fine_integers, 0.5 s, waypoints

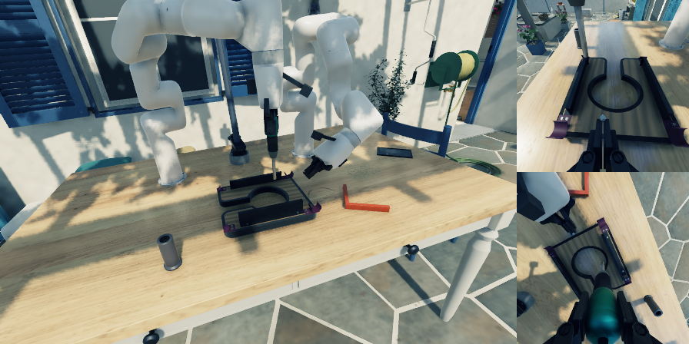R 480 18 311, 0 0 -100, 87 -48 0, 36. L 447 161 116, 1 -83 -55, -100 0 -1, 1. Camera 1072 -183 487, -86 22 -46, 29 95 -8
48025,1849,31104,27049,15933,63,3617,44725,16143,11643,16229,-16315,8829,148

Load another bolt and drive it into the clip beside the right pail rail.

45147,11670,32049,28230,13879,98,0,44406,16818,11606,16076,-16079,8975,0
